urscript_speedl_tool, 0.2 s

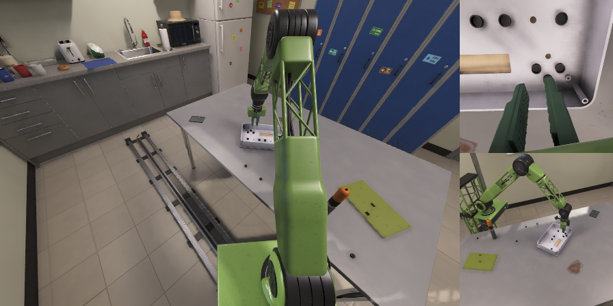R 174 663 910, 0 100 -1, -100 0 -9, 21. Base. Head -4 46. Camera 745, 0 72 69, 100 0 0

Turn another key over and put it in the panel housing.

speedl(in_tool([0.000, 0.000, 0.000, 0.00, 0.00, 0.00]), a=5)
rq_move(203)
set_base([0.006, -0.001, -0.02])
set_head([0.00, 0.00])
